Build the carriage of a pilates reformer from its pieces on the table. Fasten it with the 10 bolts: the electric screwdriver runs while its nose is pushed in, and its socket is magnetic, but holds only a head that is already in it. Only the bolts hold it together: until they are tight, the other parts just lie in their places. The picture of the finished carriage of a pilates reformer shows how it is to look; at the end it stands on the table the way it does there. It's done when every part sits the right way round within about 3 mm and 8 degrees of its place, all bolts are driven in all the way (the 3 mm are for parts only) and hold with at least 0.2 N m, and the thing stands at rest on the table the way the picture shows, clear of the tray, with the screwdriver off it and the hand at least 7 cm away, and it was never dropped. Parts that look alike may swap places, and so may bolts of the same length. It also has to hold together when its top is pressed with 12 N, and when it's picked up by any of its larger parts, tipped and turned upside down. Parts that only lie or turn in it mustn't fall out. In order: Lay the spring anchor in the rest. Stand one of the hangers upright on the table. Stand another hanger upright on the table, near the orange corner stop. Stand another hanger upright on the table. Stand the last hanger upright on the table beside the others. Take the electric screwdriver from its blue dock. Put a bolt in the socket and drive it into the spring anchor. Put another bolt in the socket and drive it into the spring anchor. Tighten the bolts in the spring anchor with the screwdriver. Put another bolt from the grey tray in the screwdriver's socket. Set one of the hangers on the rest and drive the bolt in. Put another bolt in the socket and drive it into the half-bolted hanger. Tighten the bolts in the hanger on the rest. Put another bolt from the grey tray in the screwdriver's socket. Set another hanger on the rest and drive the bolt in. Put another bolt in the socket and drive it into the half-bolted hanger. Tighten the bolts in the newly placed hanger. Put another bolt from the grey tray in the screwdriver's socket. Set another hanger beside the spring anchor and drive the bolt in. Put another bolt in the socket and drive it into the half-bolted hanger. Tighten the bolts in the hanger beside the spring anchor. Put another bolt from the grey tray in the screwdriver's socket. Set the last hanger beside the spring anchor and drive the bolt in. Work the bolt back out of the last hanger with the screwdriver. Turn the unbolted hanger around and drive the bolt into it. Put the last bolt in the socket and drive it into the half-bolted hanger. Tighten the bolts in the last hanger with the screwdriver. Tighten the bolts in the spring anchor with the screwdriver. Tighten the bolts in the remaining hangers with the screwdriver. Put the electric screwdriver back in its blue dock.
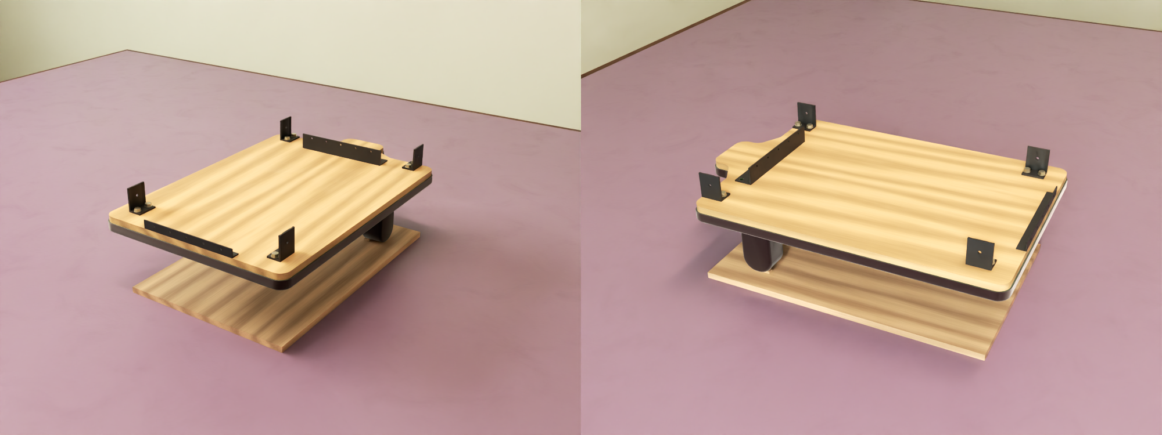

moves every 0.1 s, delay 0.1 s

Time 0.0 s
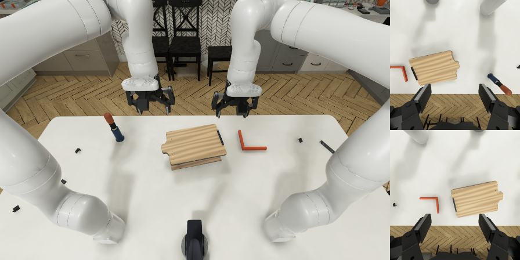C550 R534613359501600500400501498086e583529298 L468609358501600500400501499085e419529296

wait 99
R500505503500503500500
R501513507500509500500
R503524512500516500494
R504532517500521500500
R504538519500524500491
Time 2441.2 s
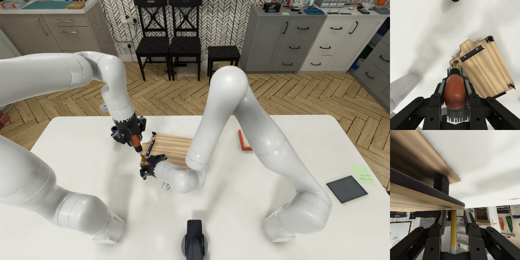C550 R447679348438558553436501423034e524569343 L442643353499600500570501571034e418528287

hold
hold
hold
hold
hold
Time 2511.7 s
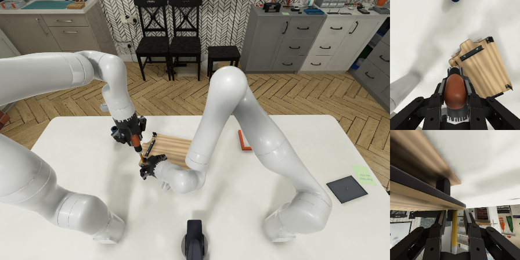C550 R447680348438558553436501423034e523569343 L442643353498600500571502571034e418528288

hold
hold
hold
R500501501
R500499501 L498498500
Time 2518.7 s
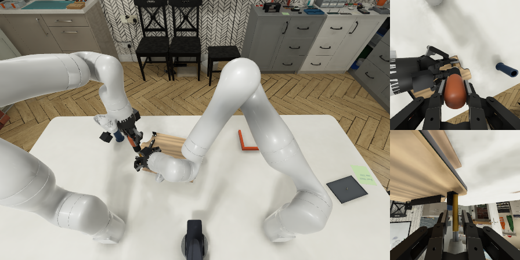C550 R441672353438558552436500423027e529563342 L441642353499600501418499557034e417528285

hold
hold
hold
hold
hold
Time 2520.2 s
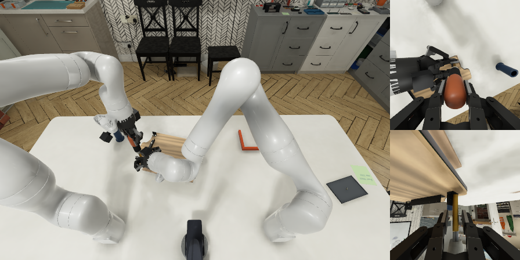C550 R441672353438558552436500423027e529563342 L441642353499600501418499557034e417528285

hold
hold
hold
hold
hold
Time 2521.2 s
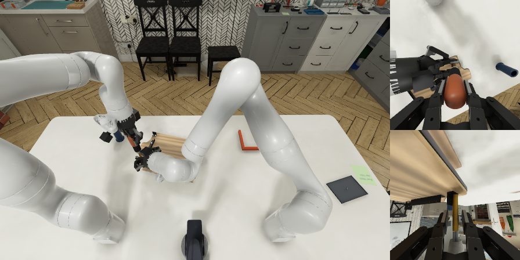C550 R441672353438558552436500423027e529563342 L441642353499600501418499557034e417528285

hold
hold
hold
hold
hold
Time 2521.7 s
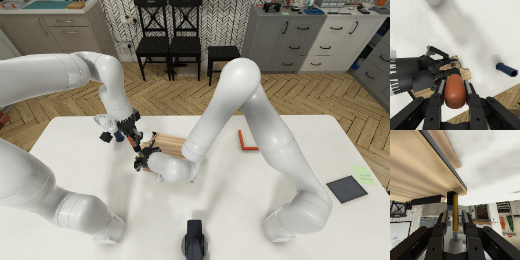C550 R441672353438558552436500423027e529563342 L441642353499600501418499557034e417528285

hold
hold
hold
hold
hold
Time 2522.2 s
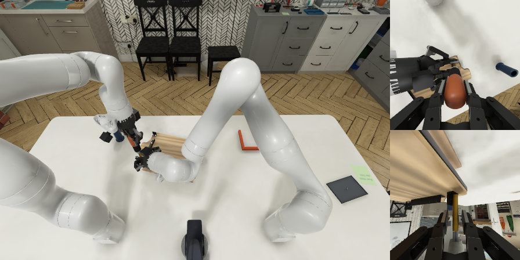C550 R441672353438558552436500423027e529563342 L441642353499600501418499557034e417528285

hold
hold
hold
hold
hold
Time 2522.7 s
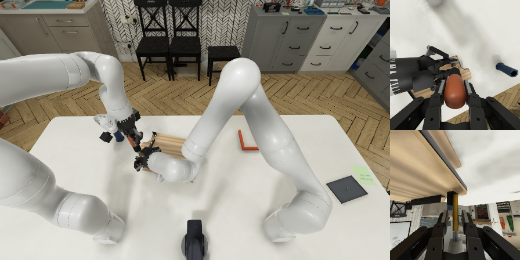C550 R441672353438558552436500423027e529563342 L441642353499600501418499557034e417528285

hold
hold
hold
hold
R500500500500500500480
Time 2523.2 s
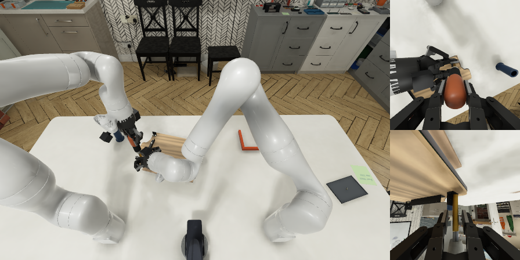C550 R441672353438558552436500423027e529563342 L441642353499600501418499557034e417528285

hold
hold
hold
hold
hold
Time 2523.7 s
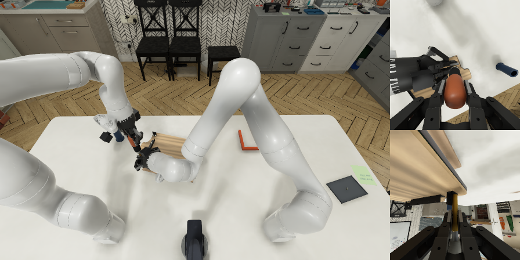C550 R441672353438558552436501423010e529563342 L442642353499600501418499557034e417528286

R501500501500500500500
hold
hold
hold
hold
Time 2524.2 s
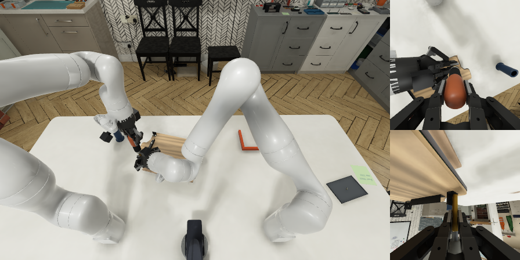C550 R441672353438558552436501423010e529563342 L442642353499600501418499557034e417528286

hold
hold
hold
hold
hold
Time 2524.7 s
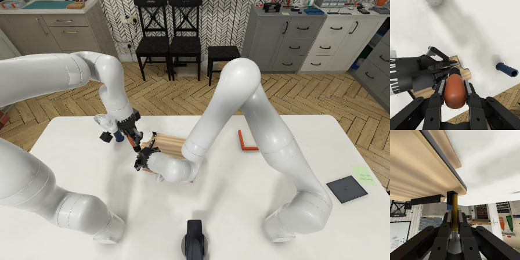C550 R441672353438558552436501423010e529563342 L442642353499600501418499557034e417528286

L500500500500508500500
L500500499500519500500
L500500499500525500500
L500500499500526499500
L500500500500525500500
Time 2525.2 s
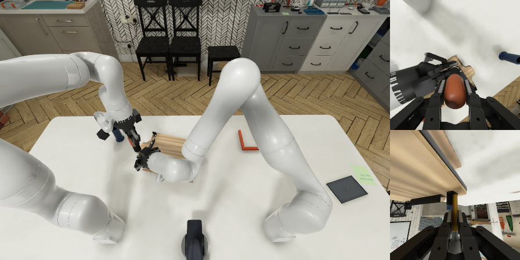C550 R441672353438558552436500423010e529563342 L441643353500600502437498577034e417528285

L501499500500525500500
L501499500500526500500
L500499500500526499500
L500500500500525499500
L500500500500525499500
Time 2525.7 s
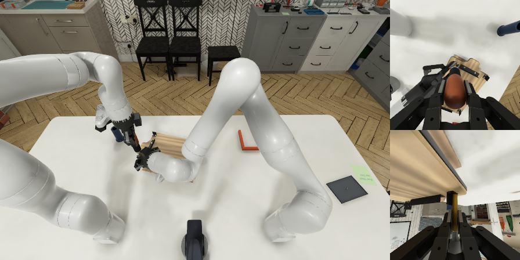C550 R441672353438558552436500423010e529563342 L441642353500600501480499598034e417528285

L501500500500526499500
L501500500500525499500
L501500500500525499500
L500500500500526499500
L500500500500526499500
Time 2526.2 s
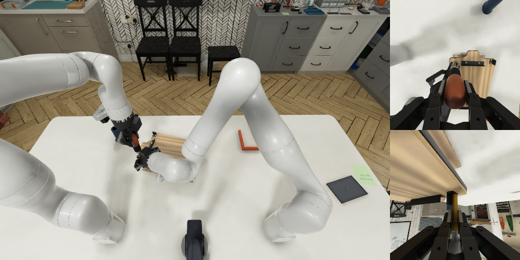C550 R441672353438558552436500423010e529563342 L441642353500600501527499596034e417528285

L500500500500525499500
L500500500500525499500
L500500500500525499500
L500500500500525499500
L501500500500526499500
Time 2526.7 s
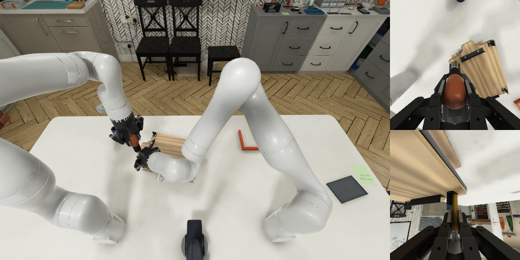C550 R441672353438558552436500423010e529563342 L440642353501600500568499573034e417528286

L501500500500526499500
L501500500500525499500
L500500500500525499500
L500500500500526499500
L500500500500526498500
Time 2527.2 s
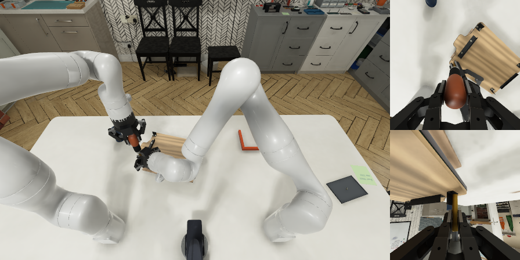C550 R441672353438558552436500423010e529563342 L440642353500600500592500538034e418528286

L501500500500525499500
R501500500 L501500500500525499500
L501500500500526499500
L500500500500525498500
L500500500500525498500
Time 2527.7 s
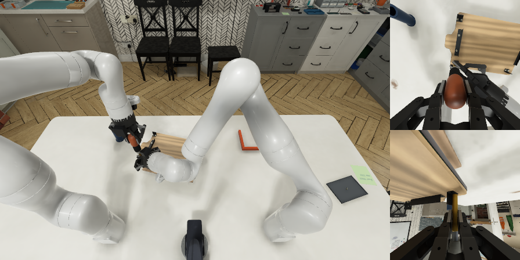C550 R441672353438558552436500423010e529563342 L440642354500600499599500486034e418528287

L501500500500525498500
L501500500500526499500
L501500500499526499500
L501500500499525498500
L500500500500525498500
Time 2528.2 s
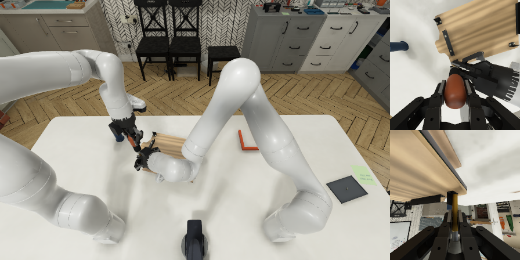C550 R441672353438558552436500423010e529563342 L440642354499600499582500442034e418528288

L500500499500526498500
L500500499499526499500
L501500500499525499500
L501500500499525499500
L500500500499525499500
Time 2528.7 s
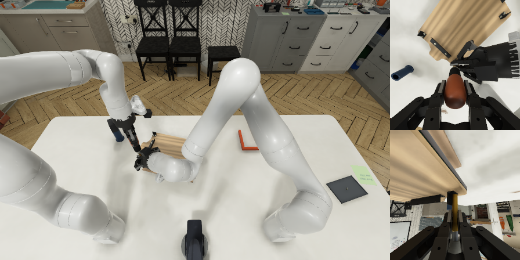C550 R441672353438558552436500423010e529563342 L440642354499600499546500411034e418528288

L500500499499526499500
L500500499499526499500
L501500499499525499500
L501500500499525499500
L501500500499525499500
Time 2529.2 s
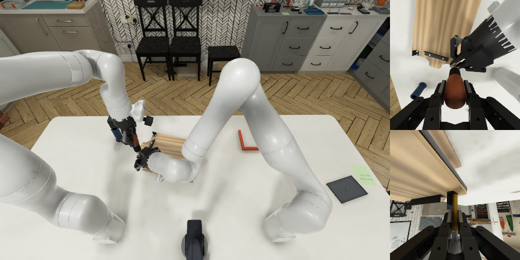C550 R441672353437558552436500423010e529563342 L441642354498600499505500400034e418528288

L500500500499525499500
L501501499499526499500
L501501499499526499500
L501501499499525499500
L500501500499525499500
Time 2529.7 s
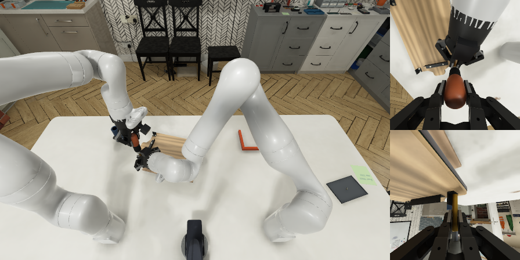C550 R441672353437558552436500423010e529563342 L442642354498600500454499411034e418528288

L500501500499526499500
L500501500499526499500
L500500499499525499500
L500500499499525499500
L501500499499525499500
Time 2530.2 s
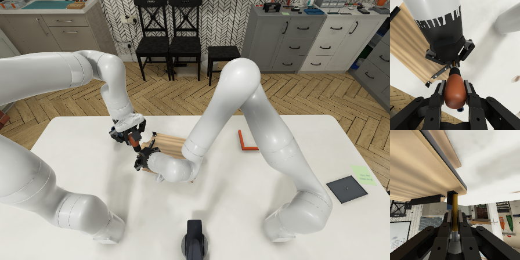C550 R441672353438558552436501423010e529563342 L442642354498600500418499443034e418528287

L501500500499525499500
L501500500499526499500
L500500500499526499500
L500500500499525499500
L500500500500524499500
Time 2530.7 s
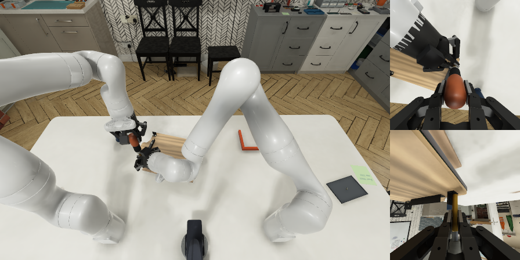C550 R441672353438558552436501423010e529563342 L442642354498600501401498487034e417528287

L500500500500517499500
hold
hold
hold
hold
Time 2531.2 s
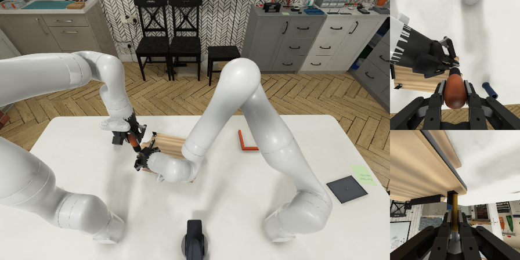C550 R441672353438558552436501423010e529563342 L442643353499600501400499507034e417528286

hold
hold
hold
hold
hold
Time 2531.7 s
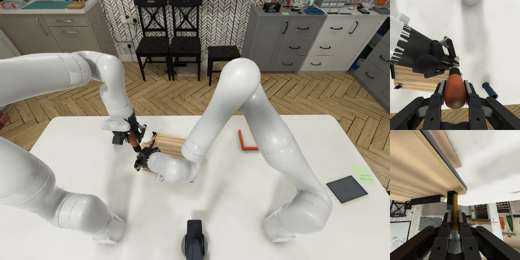C550 R441672353438558552436501423010e529563342 L442643354499600501400499506034e417528286

R501500500500500500514
R501500500500500500512
hold
hold
hold
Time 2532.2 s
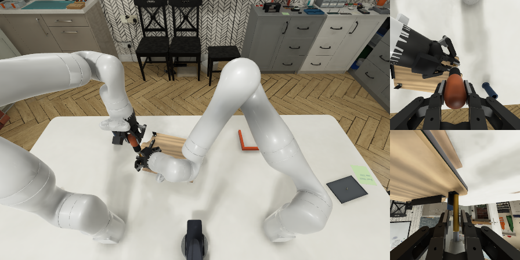C550 R442672353438558552436501423022e529563342 L442643354499600501400499506034e417528286

R499500500
hold
hold
hold
hold
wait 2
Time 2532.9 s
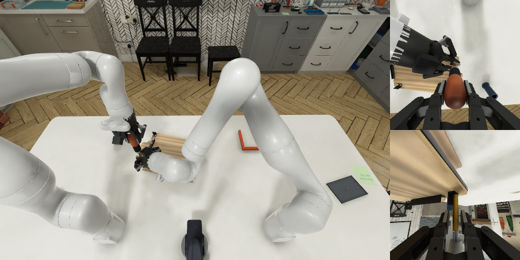C550 R441672353438558552436501423022e529563342 L442643354499600501400499506034e417528286

hold
hold
L501500500500499500500
L501500500500490500500
L500499500500480499500
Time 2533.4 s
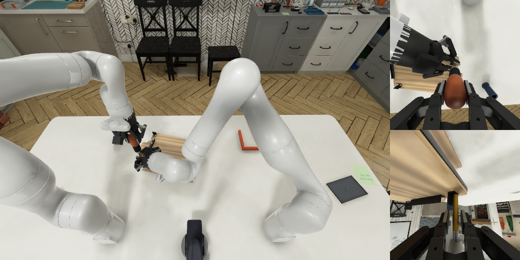C550 R441672353438558552436501423022e529563342 L442643354499600501400498506034e417528286

L499499500500475499500
L500499500500474499500
L501499500500475499500
L500499500500475499500
L500499500500475499500
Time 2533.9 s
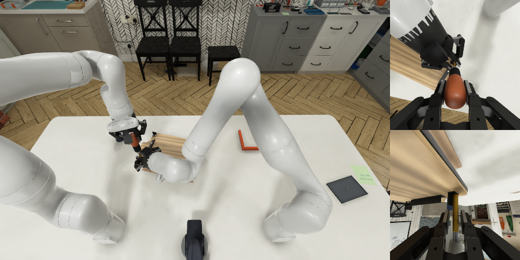C550 R441672353438558552436501423022e529563342 L442642354498600500407499464034e418528287

L500499500500474499500
L501499500500474499500
L501499499500475499500
L501499499500475499500
L500499499500475498500
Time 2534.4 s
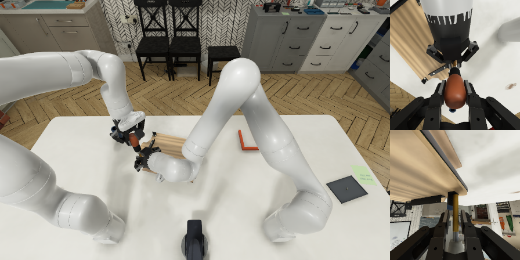C550 R441672353438558552436501423022e529563342 L442642354498600500434499425034e418528287

L500499500499475498500
L500499500499474499500
L501499500499474499500
L501499499500475499500
L501499499500475498500
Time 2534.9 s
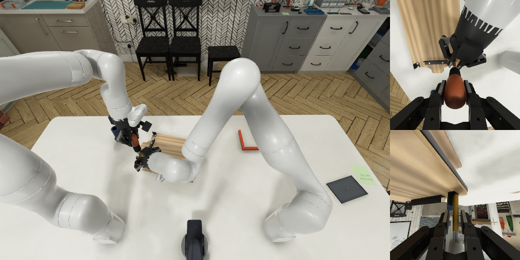C550 R441672353438558552436501423022e529563342 L441642354498600499476499403034e418528288

L501499500500475498500
L501500500499474498500
L501500500499474499500
L501500500500475499500
L500500500500475498500
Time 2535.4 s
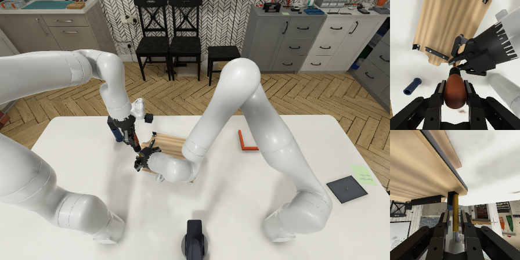C550 R441672353438558552436501423022e529563342 L441642354499600499524499403034e418528288

L500500500500475498500
L501500500500475499500
L501500500500475499500
L501500500500474498500
L500499499500474498500
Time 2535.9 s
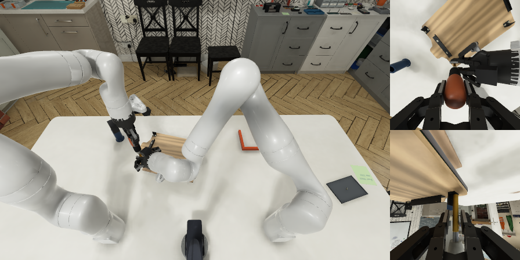C550 R441672353438558552436501423022e529563342 L440642354499600499562499421034e418528288

L501499499500475499500
L501499500500475499500
L501499500500475499500
L500499501500475498500
L501499501500474498500
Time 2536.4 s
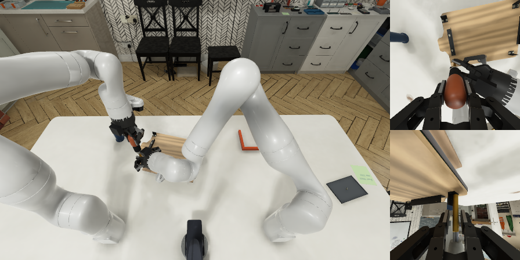C550 R441672353438558552436501423022e529563342 L440642354500600499593500463034e418528287

L501499500500474499500
L501499500500475499500
L501499500500475499500
L501499500500475499500
L501499500500475499500
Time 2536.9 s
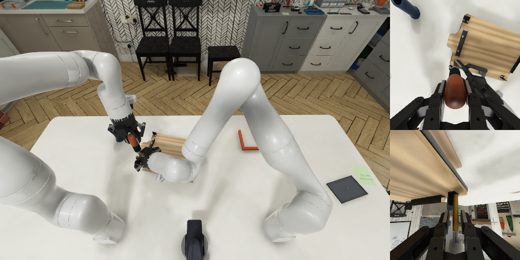C550 R441672353438558552436501423022e529563342 L440642354501600499600499506034e418528287

L501499500500475499500
L501499500500474499500
L501499500500474499500
L501499500500475499500
L501499500500475499500
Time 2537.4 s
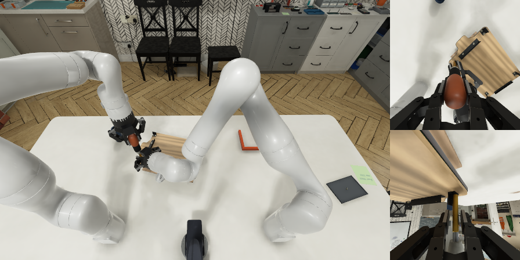C550 R441672353438558552436501423022e529563342 L440642353501600500583500555034e417528286

L501499500500475499500
L501499500500475499500
L501499500500475499500
L500499500500474499500
L500499500500474499500
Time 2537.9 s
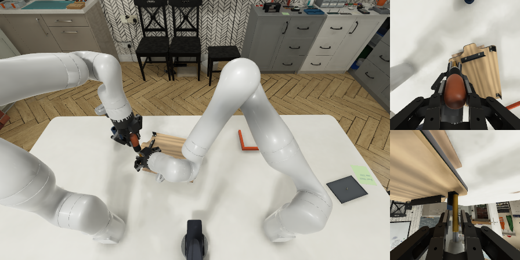C550 R441672353438558552436501423022e529563342 L440642353501600500549500587034e417528286

L500499500500475499500
L500499500500475499500
L500499500500475499500
L500499500500474499500
L501499500500474499500
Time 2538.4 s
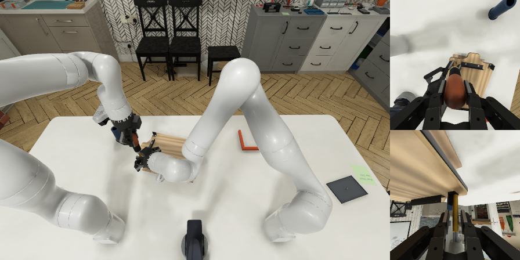C550 R441672353438558552436501423022e529563342 L441642353501600501503499600034e417528285

L501499500500475499500
L500500500500475499500
L500500500500475499500
L500499500500474499500
L500499500500475499500
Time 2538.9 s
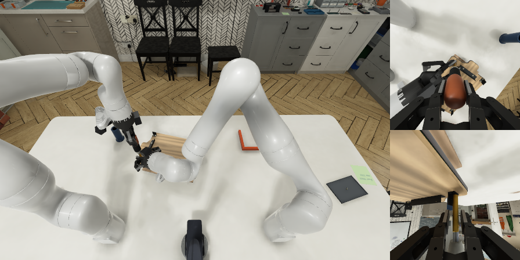C550 R441672353438558552436501423022e529563342 L441642353500600501457499590034e417528285

L500499500500475499500
L500499500500474499500
L501499500500476500500
L501499500499486500500
L500499500499495499500
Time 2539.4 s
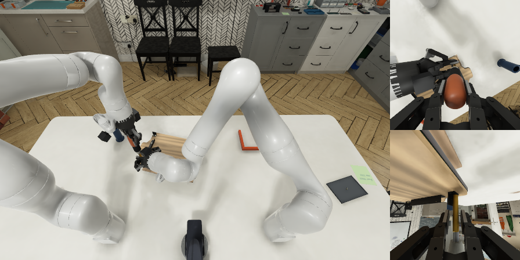C550 R441672353438558552436501423022e529563342 L441642353500600502420499560034e417528285

hold
hold
hold
hold
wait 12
R500500500500500500484
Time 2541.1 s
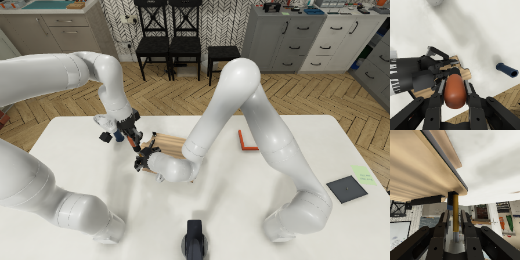C550 R441672353438558552436501423022e529563342 L441642353500600501418499557034e417528285

hold
hold
hold
hold
hold
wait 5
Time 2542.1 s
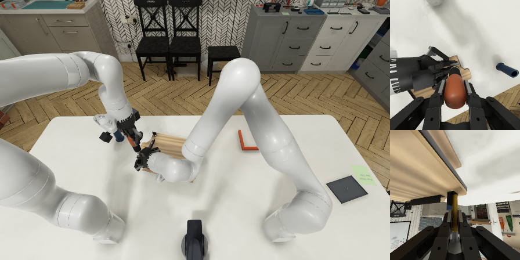C550 R441672353437558552436501423010e529563342 L441642353500600501418499557034e417528285

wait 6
L500499500500506500500
L501499500500516500500
L501499500500523500500
L500499500500525499500
L500499500500526499500
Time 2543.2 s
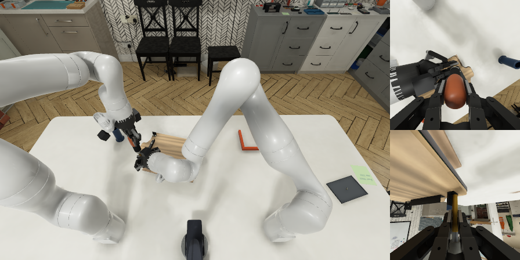C550 R441672353437558552436500423010e529563342 L441642353500600501431499572034e417528285

L500499500500526499500
L501499500500525500500
L500500500500525499500
L500500500500526499500
L500500500500525499500
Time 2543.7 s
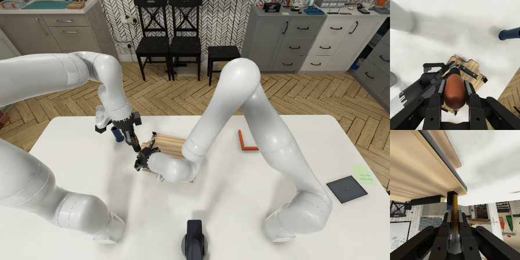C550 R441672353437558552436500423010e529563342 L441642353500600501472499596034e417528285

L501500500501525499500
L500500500501525499500
L500500500500525499500
L500499500500525499500
L501499500501526499500
